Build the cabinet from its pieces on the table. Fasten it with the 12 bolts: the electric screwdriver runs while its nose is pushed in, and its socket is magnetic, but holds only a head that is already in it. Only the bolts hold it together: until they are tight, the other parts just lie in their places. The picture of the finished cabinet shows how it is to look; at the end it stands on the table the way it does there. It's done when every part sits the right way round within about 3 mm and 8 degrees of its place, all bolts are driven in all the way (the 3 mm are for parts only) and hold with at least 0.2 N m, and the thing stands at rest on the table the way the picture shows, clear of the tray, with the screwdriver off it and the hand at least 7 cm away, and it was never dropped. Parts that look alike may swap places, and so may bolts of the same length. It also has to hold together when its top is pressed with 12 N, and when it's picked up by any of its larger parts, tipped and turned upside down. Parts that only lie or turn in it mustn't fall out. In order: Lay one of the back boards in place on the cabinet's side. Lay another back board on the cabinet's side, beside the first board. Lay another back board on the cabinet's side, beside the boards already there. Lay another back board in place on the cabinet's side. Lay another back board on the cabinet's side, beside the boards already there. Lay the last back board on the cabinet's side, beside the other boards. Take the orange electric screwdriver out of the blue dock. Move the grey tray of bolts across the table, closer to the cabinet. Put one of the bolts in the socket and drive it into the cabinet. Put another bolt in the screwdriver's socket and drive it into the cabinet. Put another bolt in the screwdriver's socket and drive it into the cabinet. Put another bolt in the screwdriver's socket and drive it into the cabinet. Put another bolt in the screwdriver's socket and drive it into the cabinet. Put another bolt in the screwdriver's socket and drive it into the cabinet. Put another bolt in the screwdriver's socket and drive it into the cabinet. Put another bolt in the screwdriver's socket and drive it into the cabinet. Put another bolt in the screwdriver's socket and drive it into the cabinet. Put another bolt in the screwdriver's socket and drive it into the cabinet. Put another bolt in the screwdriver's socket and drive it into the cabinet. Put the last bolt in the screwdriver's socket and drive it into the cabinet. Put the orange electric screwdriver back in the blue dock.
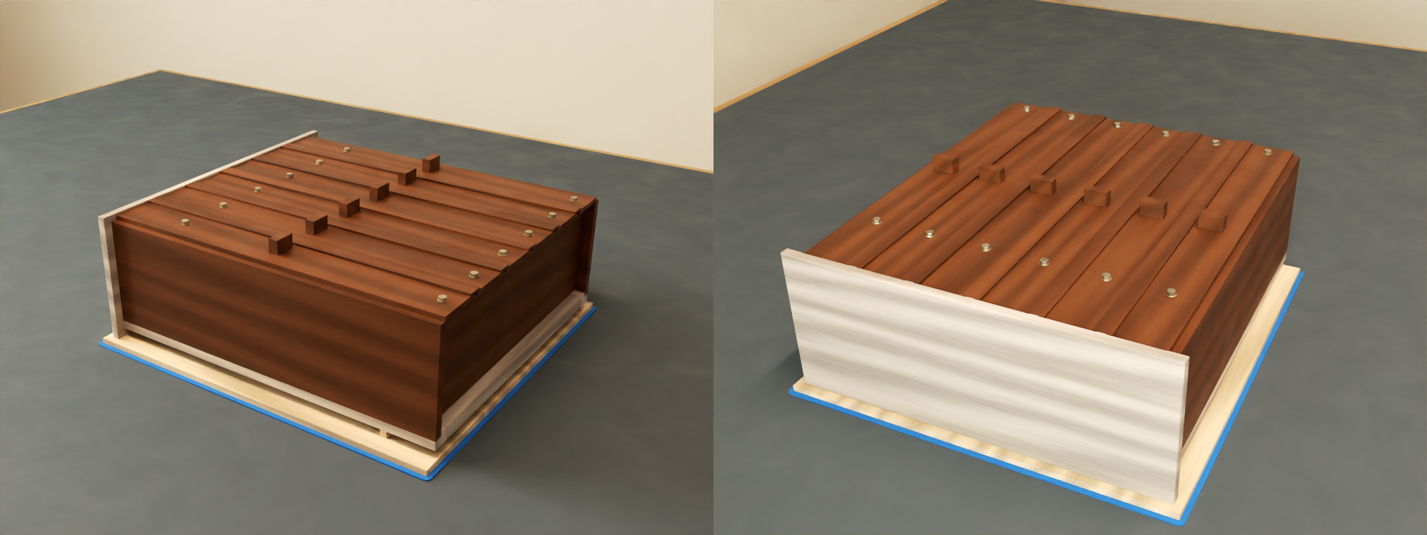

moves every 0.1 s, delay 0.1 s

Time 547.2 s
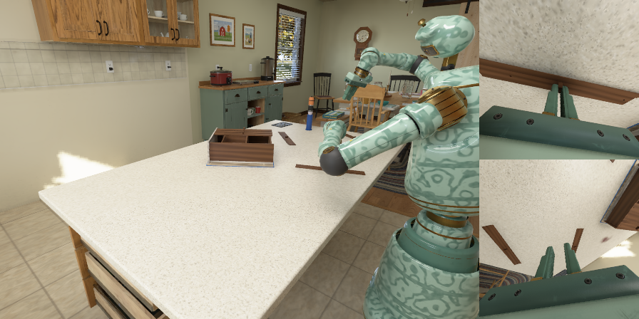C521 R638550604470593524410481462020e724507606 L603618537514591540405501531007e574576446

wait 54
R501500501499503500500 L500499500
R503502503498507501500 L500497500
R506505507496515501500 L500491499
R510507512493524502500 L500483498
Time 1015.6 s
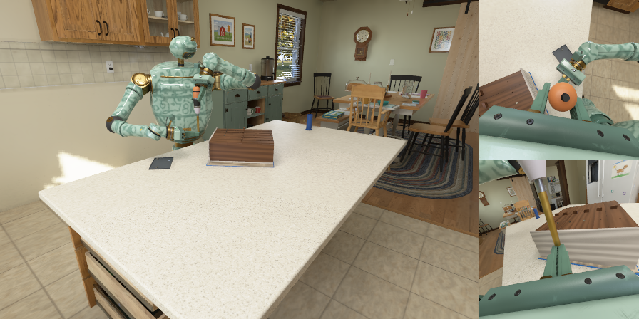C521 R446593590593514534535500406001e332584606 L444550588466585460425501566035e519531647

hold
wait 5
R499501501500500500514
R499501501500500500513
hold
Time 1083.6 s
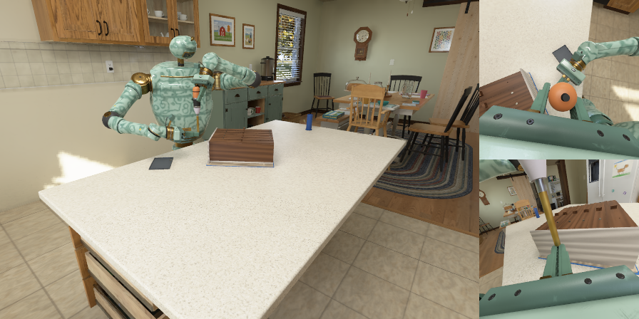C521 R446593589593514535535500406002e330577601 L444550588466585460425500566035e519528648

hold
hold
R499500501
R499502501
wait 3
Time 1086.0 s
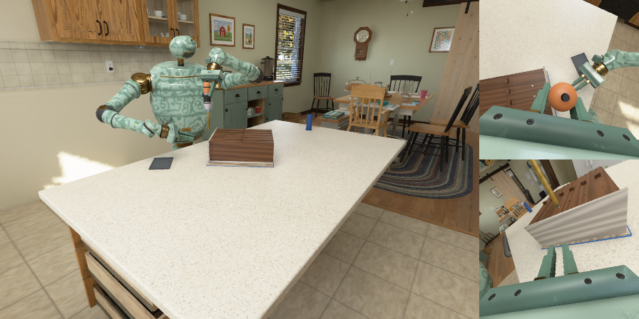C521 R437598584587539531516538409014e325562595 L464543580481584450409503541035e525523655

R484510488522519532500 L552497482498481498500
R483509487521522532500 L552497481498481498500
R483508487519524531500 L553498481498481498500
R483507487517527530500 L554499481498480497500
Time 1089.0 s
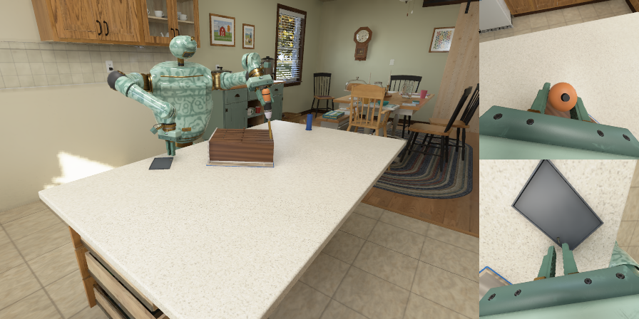C521 R414614567500600501411500547014e353526586 L532548553534581452411513457035e519524649

L500503501
L499501501
L498500502
hold
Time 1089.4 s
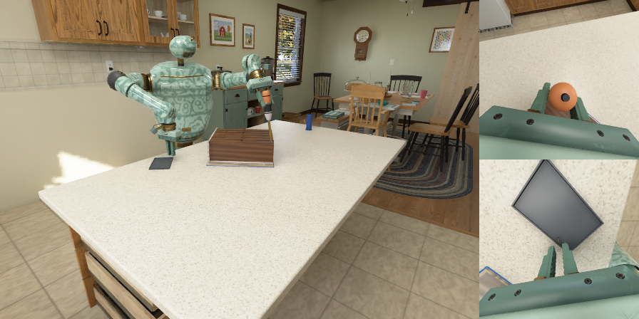C521 R414614567500600501411500547014e353526586 L532550553534581452411512457035e520525649

L498499501
L499499501
L501500502500501502500
L504500502500500504500
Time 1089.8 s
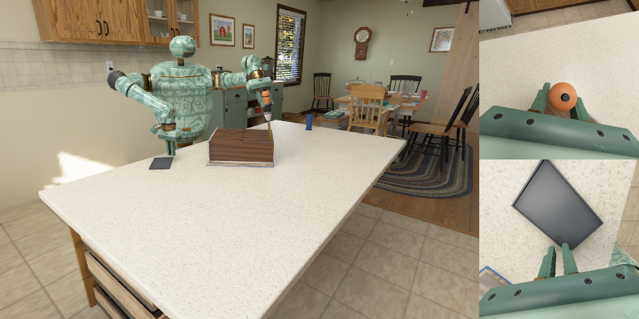C521 R414614567500600501411500547014e353526586 L532551553534581452410513457035e520525649

L506499500500500505500
L506499499501500506500
L507500501501500506500
L508500502500500506500
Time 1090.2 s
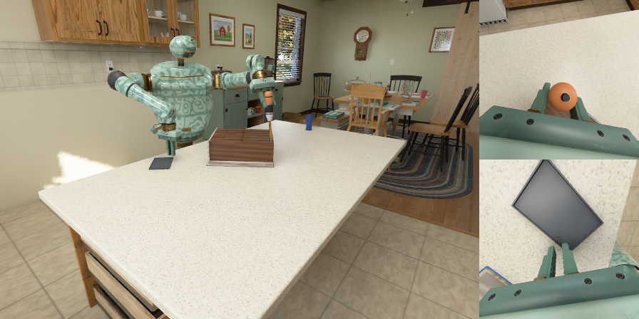C521 R414614567500600501411500547014e353526586 L535551553528583453410507457035e519525649

L508501501500500505500
L506501499501500504500
L502500500
L500499501
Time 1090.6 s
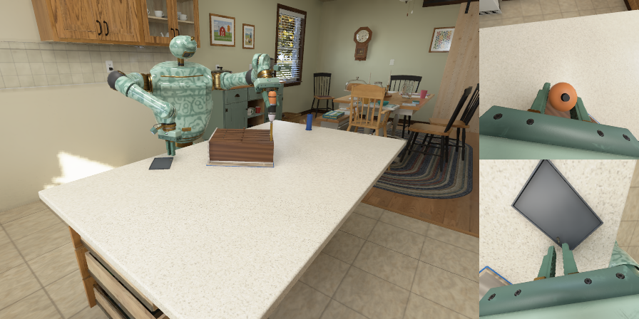C521 R414614567500600501411500547014e353526586 L538551552523585453409501458035e518525648

hold
L500500501500500500500
hold
hold
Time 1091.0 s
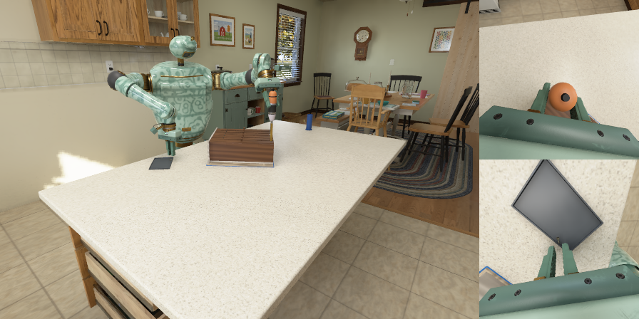C521 R414614567500600501411500547014e353526586 L538551553523585452409501458035e519525648

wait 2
L499499501
hold
L499499502
hold
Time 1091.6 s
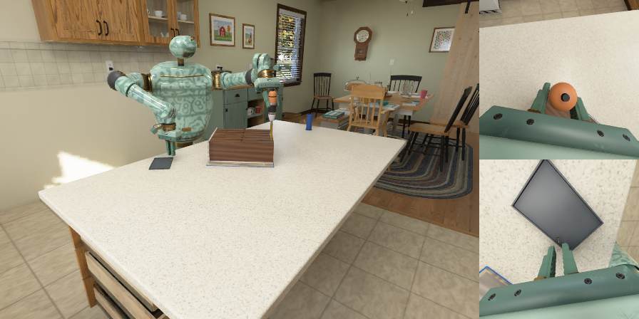C521 R414614567500600501411500547014e353526586 L537551553523585452409501458035e519525648

L499499503
hold
hold
L499500501
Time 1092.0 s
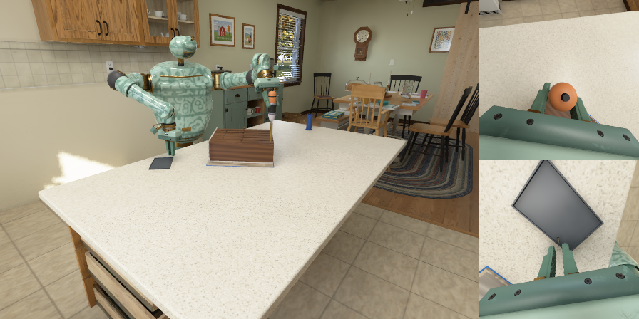C521 R414614567500600501411500547014e353526586 L537551553523584452409501458035e520525649

L499500499
L499500498
L499499498
hold
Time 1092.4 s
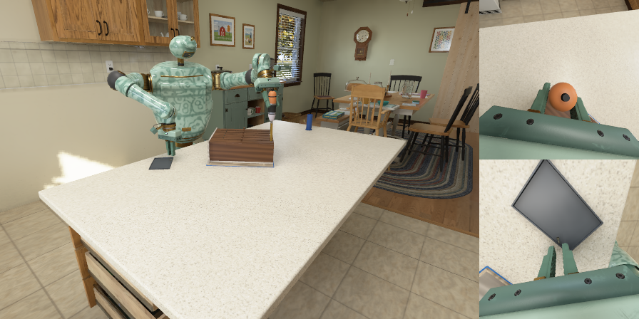C521 R414614567500600501411500547014e353526586 L537551552523585453409502458035e518525648

L500499500
hold
L501499501
L501499502
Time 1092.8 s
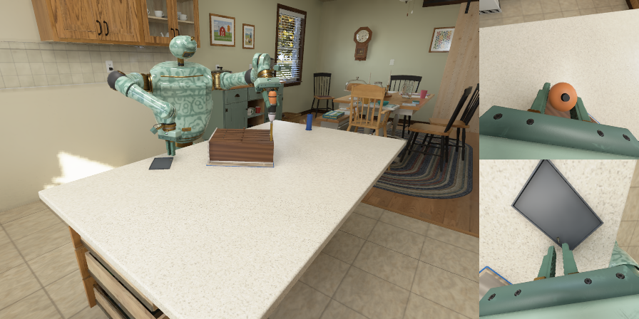C521 R414614567500600501411500547014e353526586 L537551552523585453409501458035e518525647

hold
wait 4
L500500500
L499502501
L499503501
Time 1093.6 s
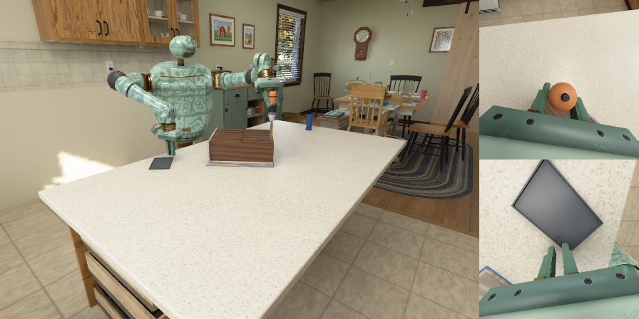C521 R414614567500600501411500547014e353526586 L538551552523585453409501458035e519525648

L500504501
L500504500
L500504500
L500504500
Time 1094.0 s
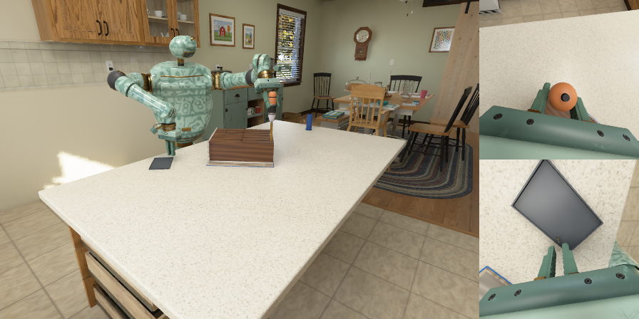C521 R414614567500600501411500547014e353526586 L537552553523585452409501458035e519525648

hold
L500505500
hold
hold
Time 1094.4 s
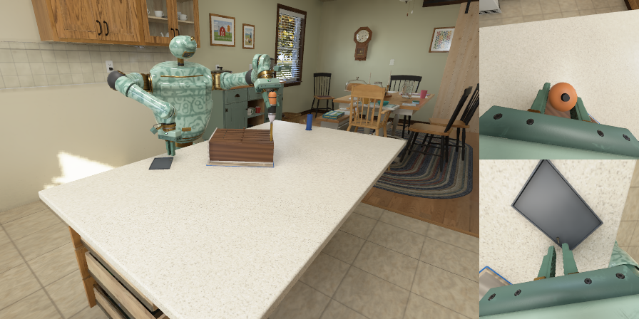C521 R414614567500600501411500547014e353526586 L537552553523585452409501458035e519526648

L500505500
hold
hold
hold
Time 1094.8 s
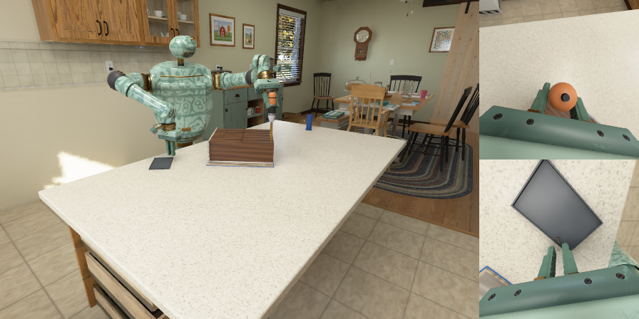C521 R414614567500600501411500547014e353526586 L537552553523585452409501458035e519526648

hold
hold
hold
L501505500
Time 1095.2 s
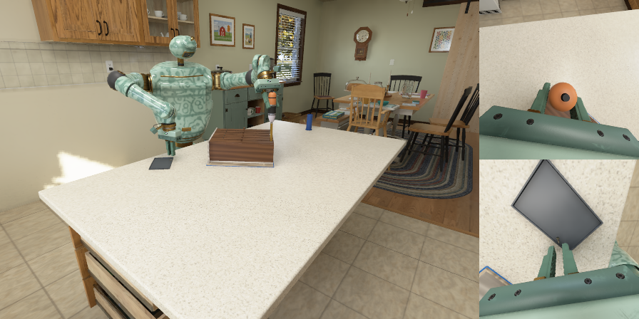C521 R414614567500600501411500547014e353526586 L537552553523585452409501458035e519526648

hold
L500505500
L500505500
L500506500
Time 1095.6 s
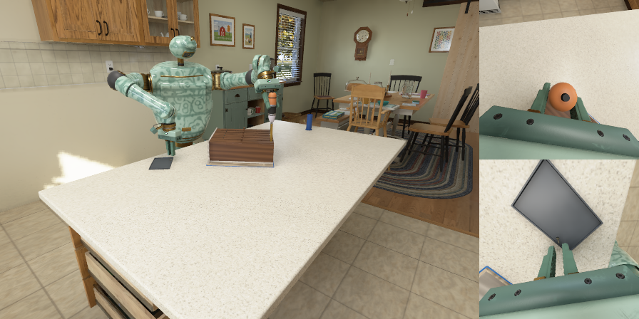C521 R414614567500600501411500547014e353526586 L537552553523585452409501458035e519526648

hold
hold
hold
hold
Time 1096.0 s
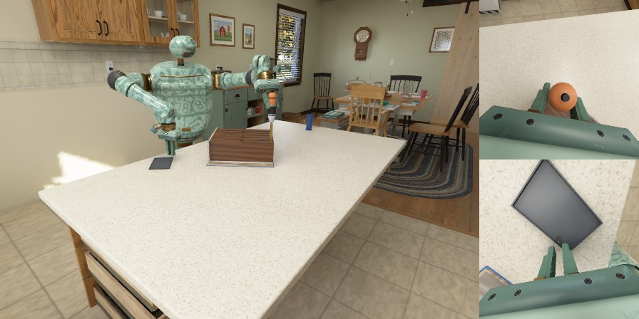C521 R414614567500600501411500547014e353526586 L537553553523585452409501458035e519526648

hold
hold
L501506500
hold
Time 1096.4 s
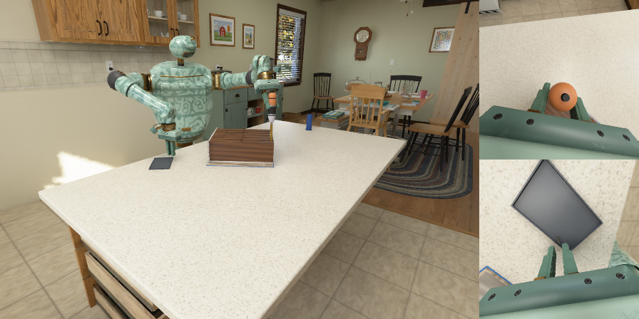C521 R414614567500600501411500547014e353526586 L537553553523585452409501458035e519526648

R500501499500500500503
R500503497
R499506496499500501497
R497508495499501501500
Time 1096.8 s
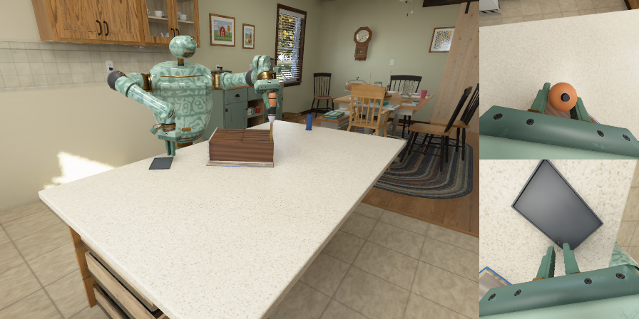C521 R414615567500600501412500547015e353527585 L537553553523585452409501458035e519526648

R497509496500501500496
R498508498 L500505500
R500506499
R500504500
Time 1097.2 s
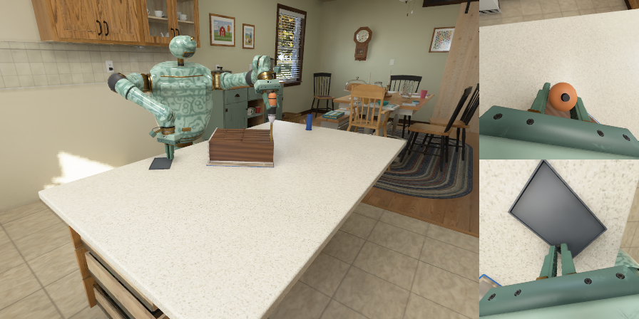C521 R413619565500600500412499547010e353529585 L537553553523585452409501458035e519526648

R500503500 L501506500
L500506500
hold
R500500500500500500497
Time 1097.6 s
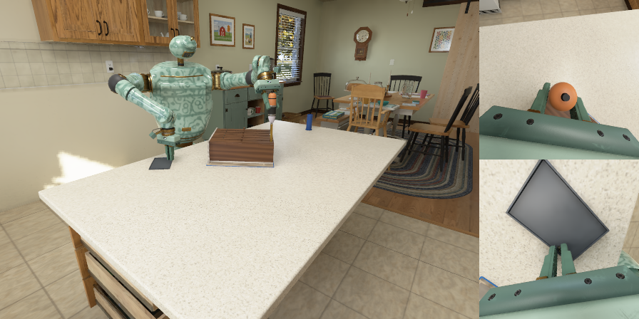C521 R413619565500600500412500547009e353529585 L537553553523585452409501458035e519526648

hold
hold
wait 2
R498500500
R495501500
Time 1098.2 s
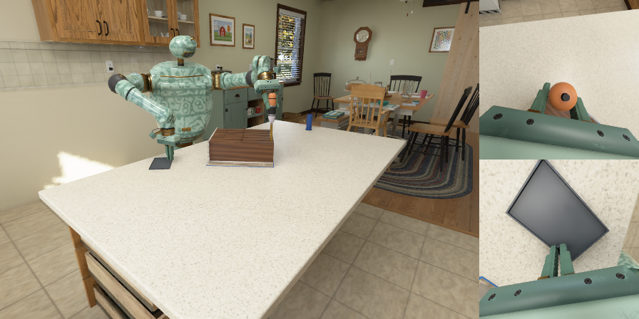C521 R413619565500600500412500547006e353529585 L537553553523585452409501458035e519526648

R494500500
R494500500
R495501500
R495501500
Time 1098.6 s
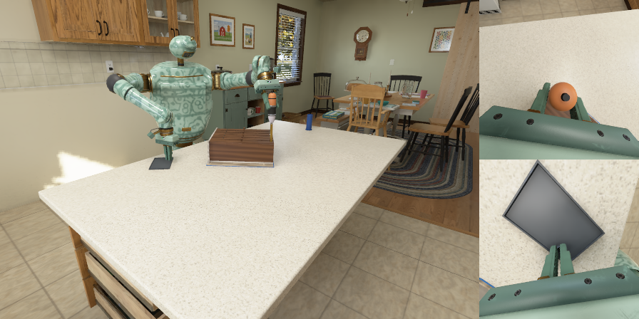C521 R410619565500600500412500547006e351529585 L537553553523585452409501458035e519526648

R494501500
R495501499500500500503
R497501499
hold
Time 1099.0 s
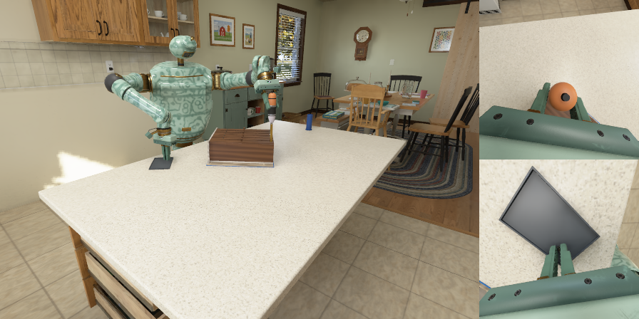C521 R408620565500600500412500547009e349529585 L537553553523585452409501458035e519526648

R501500501
R502501503
R503502505
R503502506
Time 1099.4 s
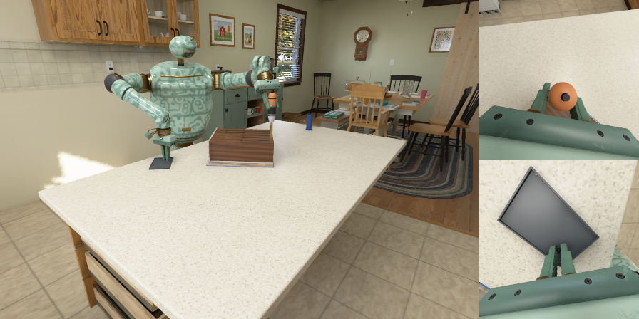C521 R408620566500600500412500547009e349529585 L537553553523585452409501458035e519526648

R503501504
R502501502
hold
R501501501500500500497
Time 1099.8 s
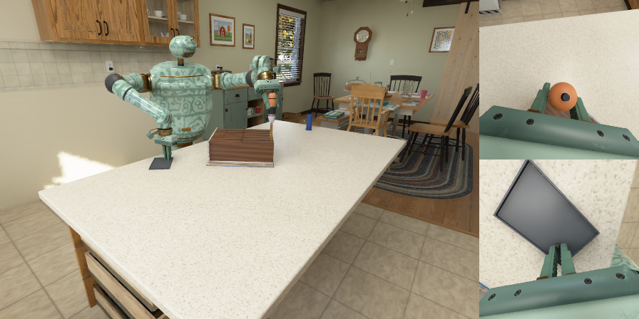C521 R409620568500600500412500547009e349529585 L537553553523585452409501458035e519526648

hold
R500501500500500501497
hold
R500501500500500500500
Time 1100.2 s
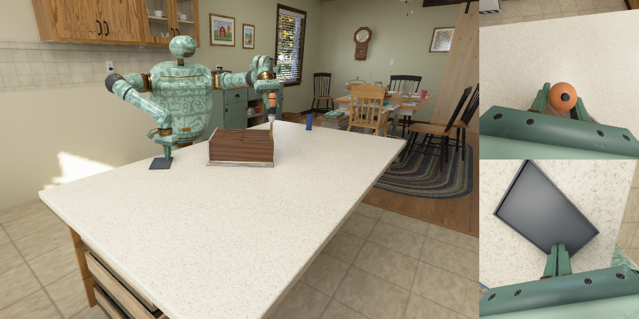C521 R409620568499600500412499547001e350529585 L537553553523585452409501458035e519526649

hold
hold
R501501500500500500506
hold
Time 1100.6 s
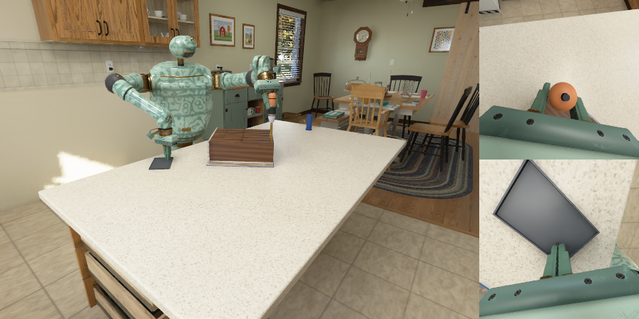C521 R409620568499600500412500547002e350529585 L537553553523585452409501458035e519526649

hold
R501499500 L501504500
R501495500500499499500 L501499500501502501500
R502488501501496498500 L498492501500505501500
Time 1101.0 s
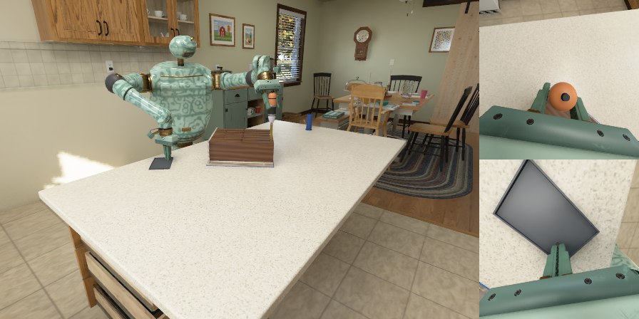C521 R410620568500600500412500547002e349528585 L538552553522585452409501459035e519526648

R505482505502489495500 L490485504500508500500
R508480509502481491500 L480479508500511500500
R511482513501473485500 L467479513500514501500
R514486515501468482500 L460488515500515500500
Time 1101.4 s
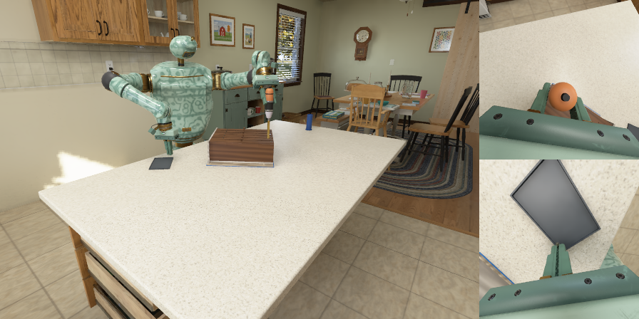C521 R413612571513599504403512521002e343526586 L530546555515585449404501474035e522525652

R516489514500465480500 L456496516500515500500
R517490514498464478500 L452498517501516501500
R516492514495466477500 L450498518501515501500
R517492513492467476500 L449498518500516500500
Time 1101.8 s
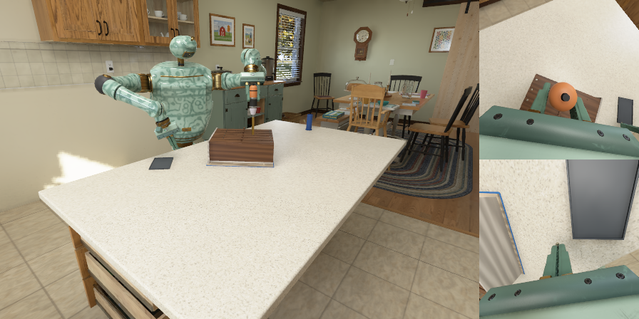C521 R421608577538591514414541470002e334532587 L510545562503585447400501496035e526526656

R518492512490468475500 L450499518500516500500
R519492513488469474500 L450499519500516501500
R519492513486471474500 L450498519500515501500
R520492512484473473500 L451498520501515501500
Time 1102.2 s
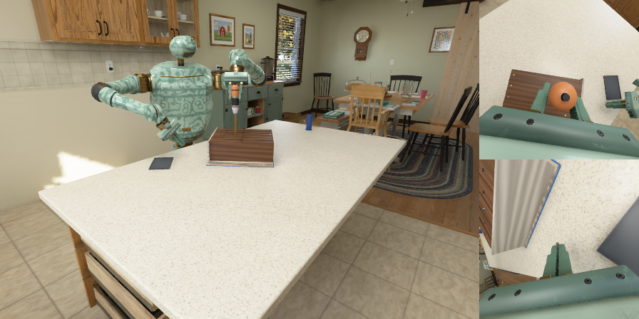C521 R429604582561576522456556429002e328542589 L489546570491585448402501518035e527527657

R521492511482474472500 L450498520501516500500
R522492511480476472500 L450498519500516500500
R522492511479479471500 L450498518500516500500
R521491511479481471500 L450498519500516501500
